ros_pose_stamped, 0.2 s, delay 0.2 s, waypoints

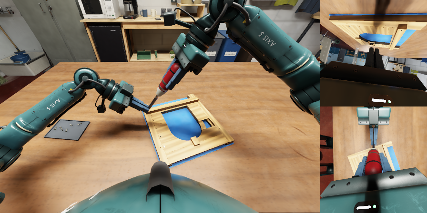R 430 -26 236, -1 50 -86, 97 20 11, 34. L 429 55 116, 0 -79 -61, 100 0 0, 4. Base. Head 0 44. Camera 112 0 433, 72 0 -69, 0 -100 0
right_pose: {position: {x: 0.4302, y: -0.0259, z: 0.2356}, orientation: {x: -0.599, y: -0.757, z: -0.203, w: 0.165}}
right_gripper: {position: 0.0343}
left_pose: {position: {x: 0.4295, y: 0.0553, z: 0.1159}, orientation: {x: 0.636, y: 0.635, z: -0.310, w: 0.311}}
left_gripper: {position: 0.0036}
base: {forward: 0.0000, left: 0.0000, turn_left: 0.000}
head: {pan: 0.001, tilt: 0.767}

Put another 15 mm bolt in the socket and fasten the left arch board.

right_pose: {position: {x: 0.4262, y: -0.0279, z: 0.2416}, orientation: {x: -0.600, y: -0.761, z: -0.193, w: 0.154}}
right_gripper: {position: 0.0003}
left_pose: {position: {x: 0.4294, y: 0.0753, z: 0.1259}, orientation: {x: 0.636, y: 0.636, z: -0.309, w: 0.308}}
left_gripper: {position: 0.0086}
base: {forward: 0.0003, left: 0.0001, turn_left: 0.000}
head: {pan: 0.005, tilt: 0.767}
